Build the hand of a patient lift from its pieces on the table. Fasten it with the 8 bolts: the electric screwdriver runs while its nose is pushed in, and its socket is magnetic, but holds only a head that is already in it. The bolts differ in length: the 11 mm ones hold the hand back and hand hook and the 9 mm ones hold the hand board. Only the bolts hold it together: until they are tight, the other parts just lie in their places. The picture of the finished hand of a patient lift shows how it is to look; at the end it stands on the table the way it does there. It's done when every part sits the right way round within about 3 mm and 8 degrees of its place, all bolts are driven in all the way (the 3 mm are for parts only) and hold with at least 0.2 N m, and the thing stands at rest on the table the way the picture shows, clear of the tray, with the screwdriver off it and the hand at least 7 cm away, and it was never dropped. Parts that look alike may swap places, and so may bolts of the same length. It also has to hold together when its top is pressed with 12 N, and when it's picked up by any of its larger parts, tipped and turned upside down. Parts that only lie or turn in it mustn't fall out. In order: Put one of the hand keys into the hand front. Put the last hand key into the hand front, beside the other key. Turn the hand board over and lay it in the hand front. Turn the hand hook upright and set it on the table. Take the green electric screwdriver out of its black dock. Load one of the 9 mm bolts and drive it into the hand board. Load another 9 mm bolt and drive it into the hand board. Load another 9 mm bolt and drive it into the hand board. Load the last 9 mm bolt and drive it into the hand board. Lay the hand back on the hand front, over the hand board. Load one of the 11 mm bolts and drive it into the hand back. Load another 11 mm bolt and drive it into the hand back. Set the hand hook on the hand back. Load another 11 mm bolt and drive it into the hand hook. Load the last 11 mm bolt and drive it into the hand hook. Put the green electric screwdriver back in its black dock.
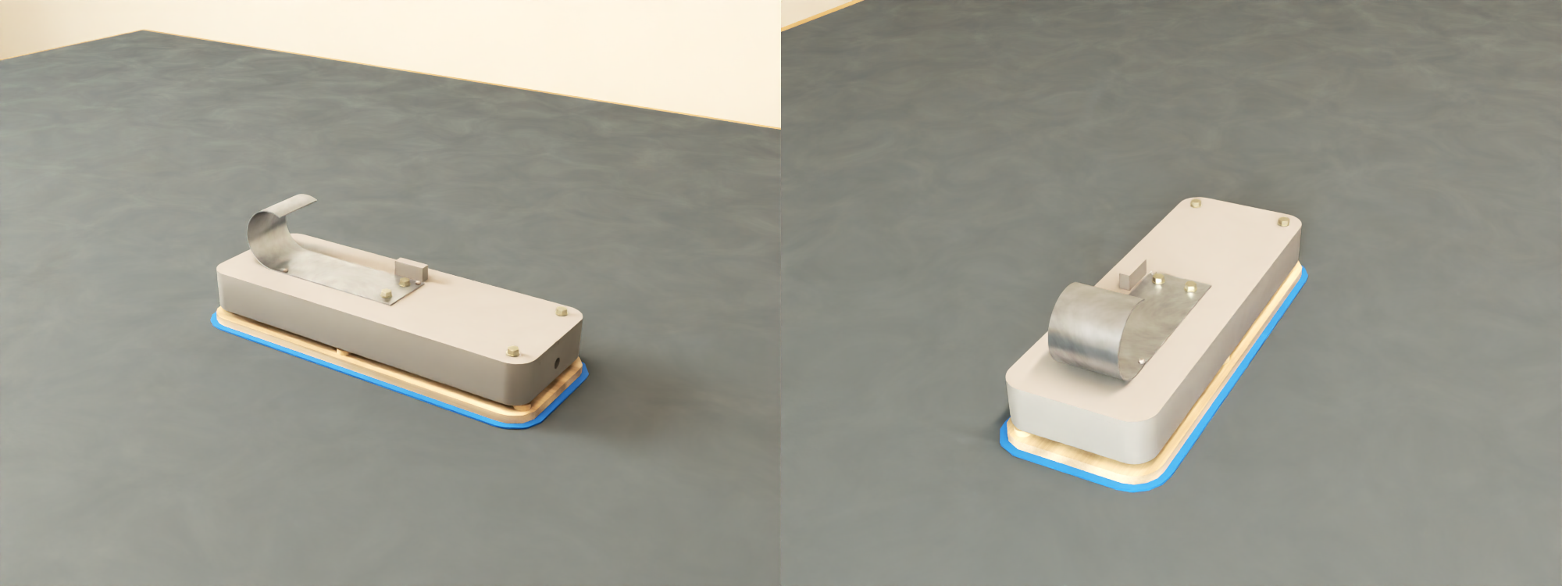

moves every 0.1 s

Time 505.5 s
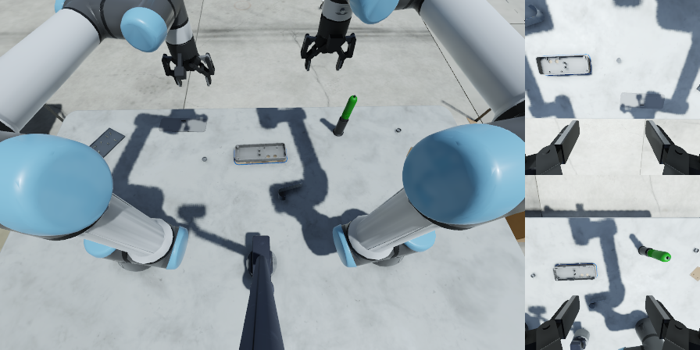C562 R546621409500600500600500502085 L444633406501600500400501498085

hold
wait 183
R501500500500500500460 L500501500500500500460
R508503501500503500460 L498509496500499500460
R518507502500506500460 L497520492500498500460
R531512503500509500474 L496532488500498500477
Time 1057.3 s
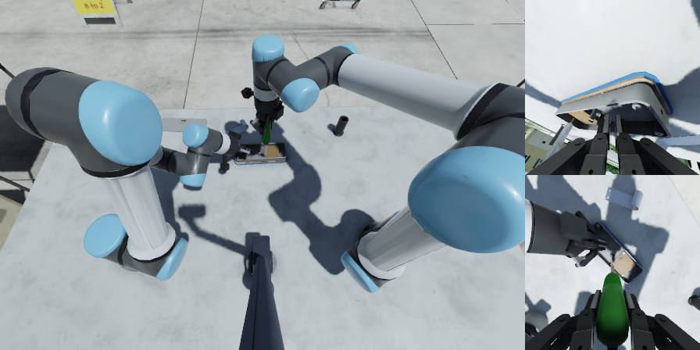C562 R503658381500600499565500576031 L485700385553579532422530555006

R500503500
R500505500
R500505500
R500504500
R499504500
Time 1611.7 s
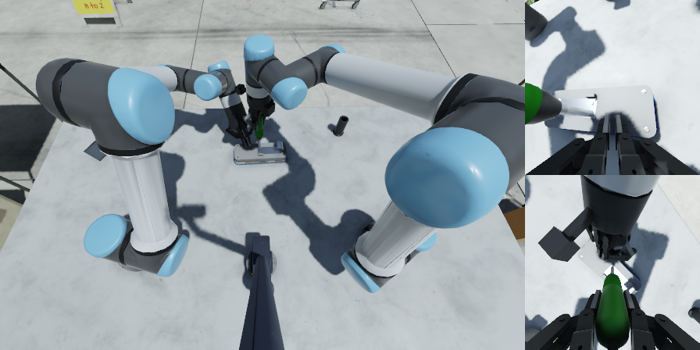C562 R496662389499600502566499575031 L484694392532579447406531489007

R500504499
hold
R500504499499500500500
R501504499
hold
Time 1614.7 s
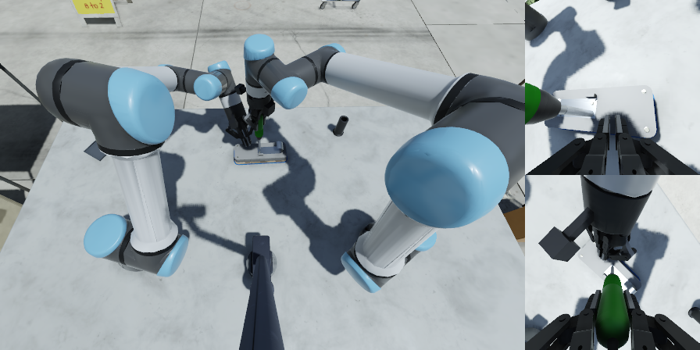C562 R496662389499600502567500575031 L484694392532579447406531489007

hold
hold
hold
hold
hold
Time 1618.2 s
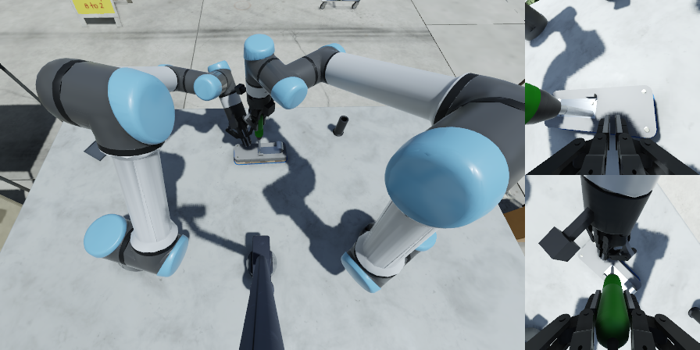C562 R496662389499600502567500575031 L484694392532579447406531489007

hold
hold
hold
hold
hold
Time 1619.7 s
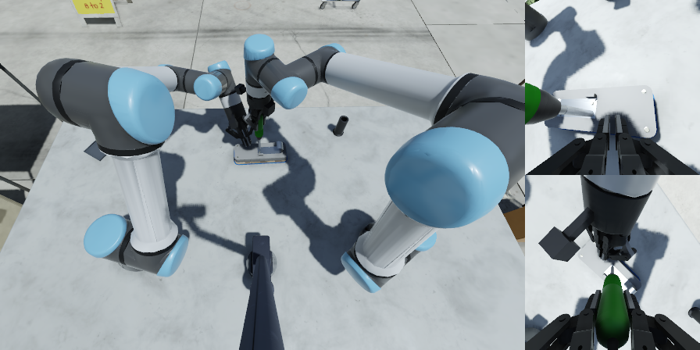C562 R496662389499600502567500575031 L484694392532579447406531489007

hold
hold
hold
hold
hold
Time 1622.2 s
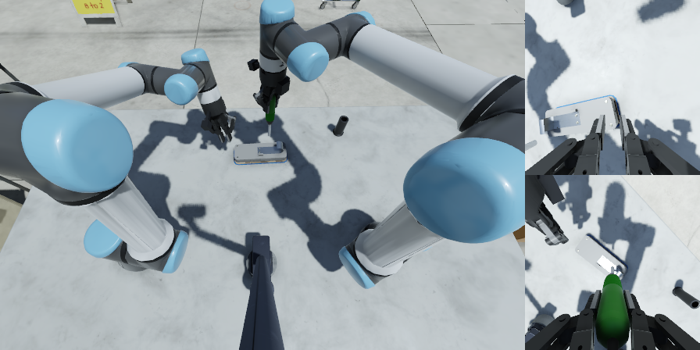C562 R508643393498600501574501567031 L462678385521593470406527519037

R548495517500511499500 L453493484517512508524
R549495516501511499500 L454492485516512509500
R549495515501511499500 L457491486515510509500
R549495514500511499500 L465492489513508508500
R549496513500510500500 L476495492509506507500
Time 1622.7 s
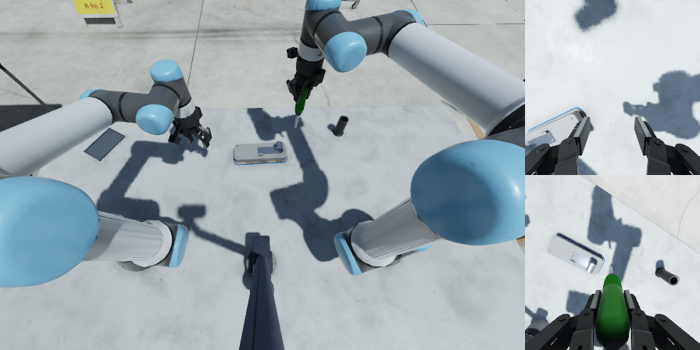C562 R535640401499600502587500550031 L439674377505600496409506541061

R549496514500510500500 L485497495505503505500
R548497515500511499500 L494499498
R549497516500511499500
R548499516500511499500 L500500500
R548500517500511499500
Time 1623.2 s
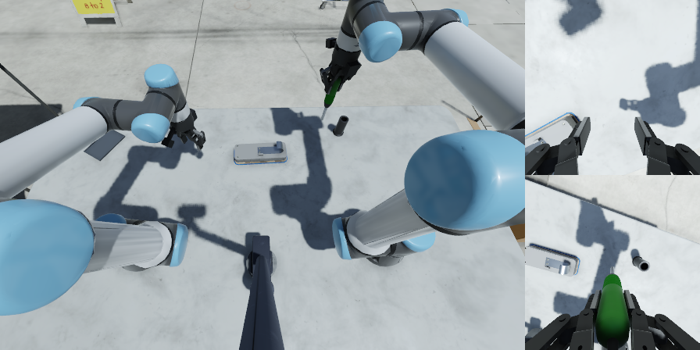C562 R561639409498600502595501532031 L435673376501600500410501544061

R548500517500510499500
R543502514500509500500
R538506512500508500500
R528510509500506499500
R514512505500503499500
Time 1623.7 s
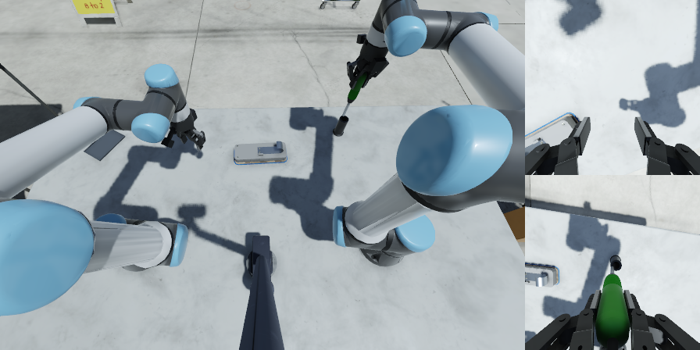C562 R582641416498600502599501517031 L435673376500600500410500544061

R503510502
R500505501
hold
hold
hold
R500499500500501500500
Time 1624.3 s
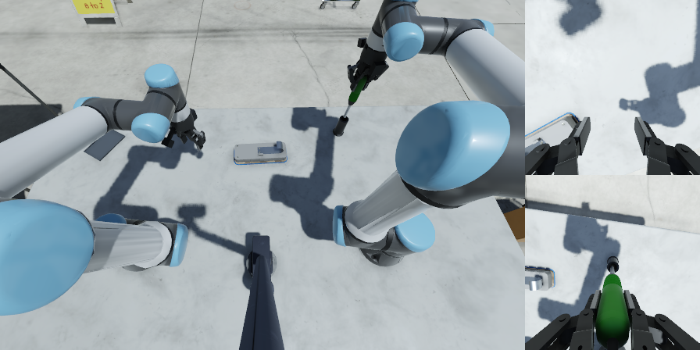C562 R584645417499600502599500515031 L435673376500600500410500544061

hold
hold
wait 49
R500503500
R500508499
R501516499
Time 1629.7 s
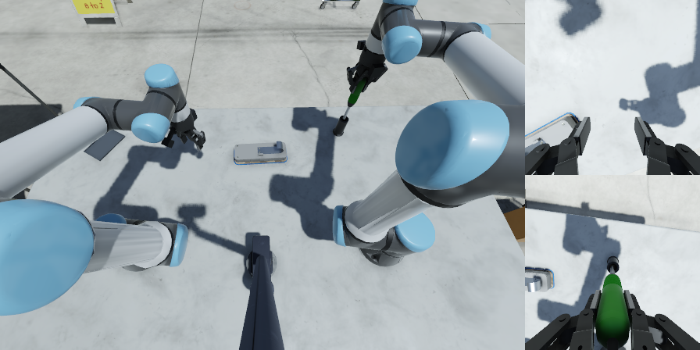C562 R584648417499600502599500514031 L435673376500600500410500544061

R501521500
R501525500
R501526500
R501524500
R500519500
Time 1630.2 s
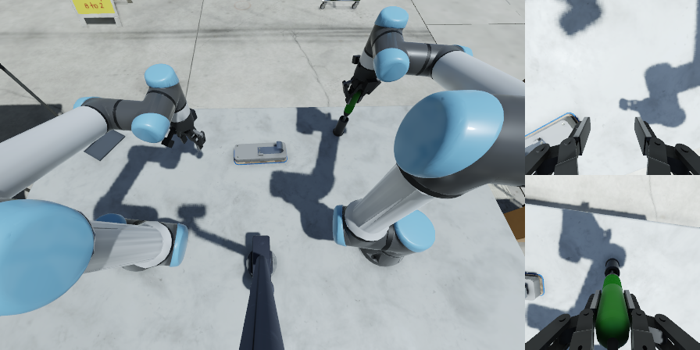C562 R585661417499600502599500514031 L435673376500600500410500544061

R499512500
R499505500
hold
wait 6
R501499500
R501501499
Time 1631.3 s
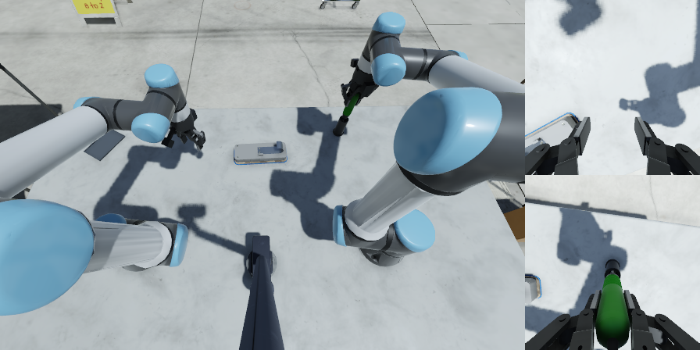C562 R585664417499600502599500514031 L435673376500600500410500544061

R500503499
R500503500
R500503500
R500504500
R500504500
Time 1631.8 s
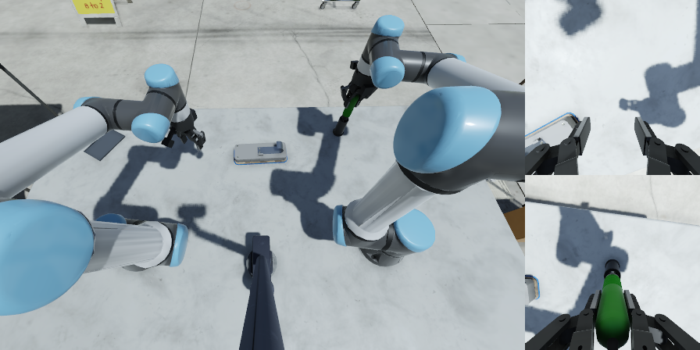C562 R585666417499600502599500514031 L435673376500600500410500544061

R500503500
R500502500
R500503500
R500503500
R500504500
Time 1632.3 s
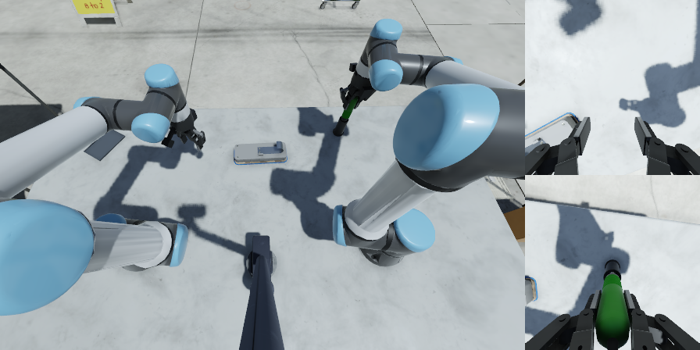C562 R585668417499600502599500514031 L435673376500600500410500544061

R500503500
hold
hold
hold
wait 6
R500501500500500500527
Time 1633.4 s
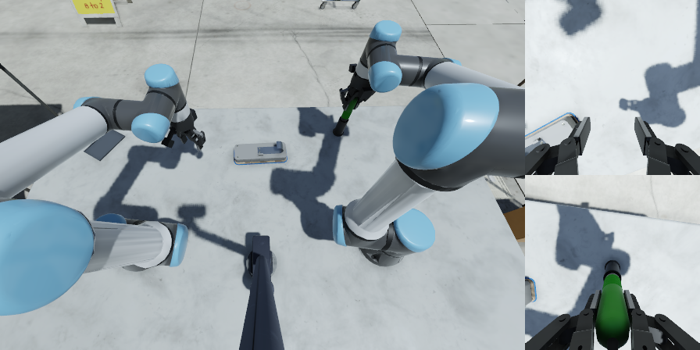C562 R585669417499600502599500514031 L435673376500600500410500544061

hold
hold
hold
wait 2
R500499500
R500492500
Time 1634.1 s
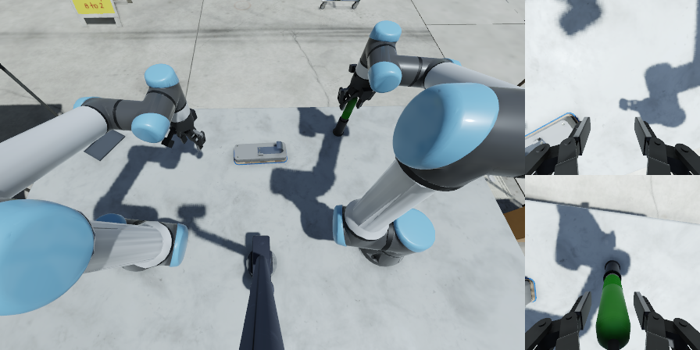C562 R585669417499600502599500514058 L435673376500600500410500544061

R500484500
R500477501
R500473501
R500470500
R501471500
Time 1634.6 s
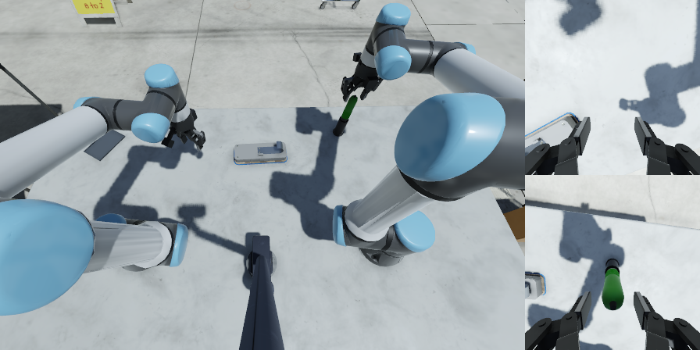C562 R585658417499600503599500514058 L435673376500600500410500544061

R502477500
R502483500
R501491500
hold
hold
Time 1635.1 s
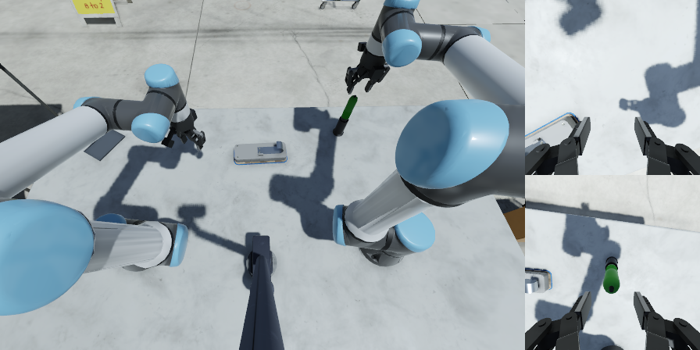C562 R585649417499600502599500514058 L435673376500600500410500544061

hold
hold
hold
hold
hold
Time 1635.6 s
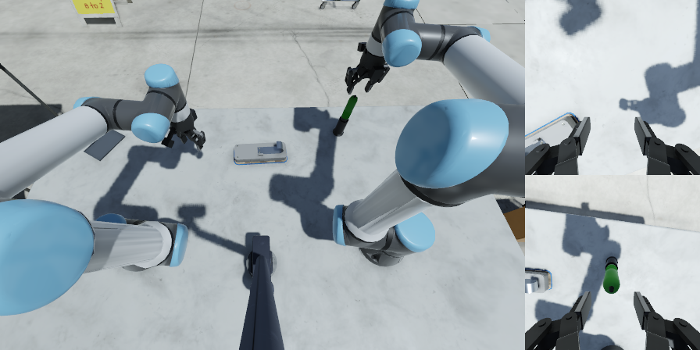C562 R585649417499600502599500514058 L435673376500600500410500544061

hold
hold
hold
hold
hold
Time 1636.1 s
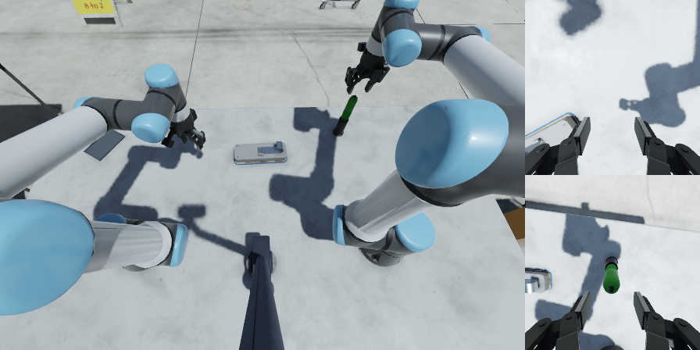C562 R585649417499600502599500514058 L435673376500600500410500544061

done
